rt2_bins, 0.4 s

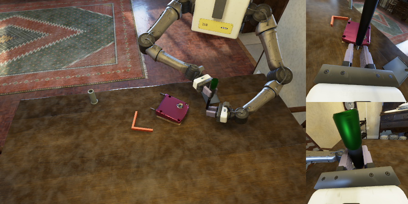R 563 96 291, 63 77 0, 77 -63 0, 29. L 561 112 131, 1 -98 -21, -100 -1 0, 22. Base. Camera 1345 86 1095, -59 -24 -77, -37 93 -1

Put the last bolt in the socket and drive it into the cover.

0 143 89 118 128 128 128 207 138 126 140 115 144 160 226 128 128 128
